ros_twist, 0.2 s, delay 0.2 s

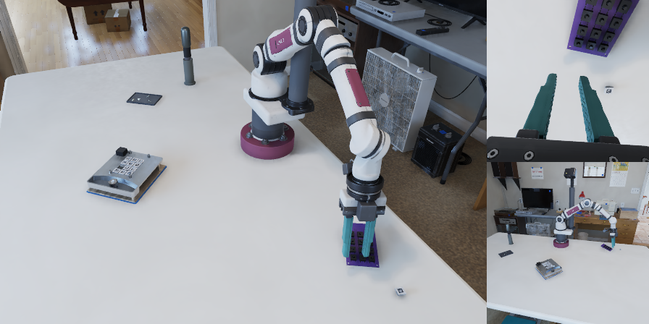R 44 533 72, 6 17 -98, -93 36 1, 30. Camera 478 984 721, -30 -75 -59, -93 38 0

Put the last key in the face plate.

twist: {linear: {x: -0.099, y: 0.132, z: -0.019}, angular: {x: 0.03, y: -0.01, z: 0.34}}
gripper: {position: 0.030}
